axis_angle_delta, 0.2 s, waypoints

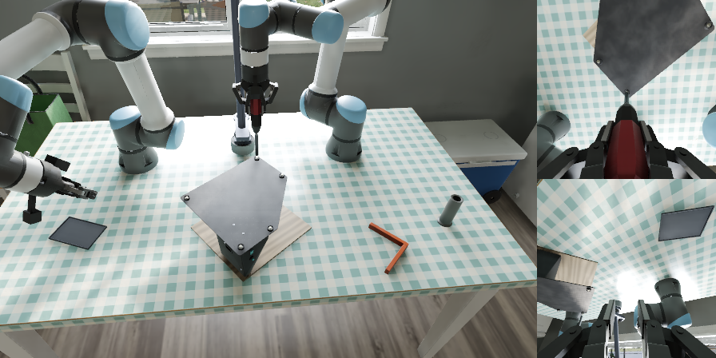R 529 -400 1052, -50 28 -82, -50 -87 1, 29. L 259 43 1104, -4 1 -100, -6 -100 0, 33. Camera 1165 -8 1638, -74 7 -67, 9 100 1

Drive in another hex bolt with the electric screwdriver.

right position: 0.0 0.0 0.0
left position: 0.0 0.0 -0.3; gripper: 0.0
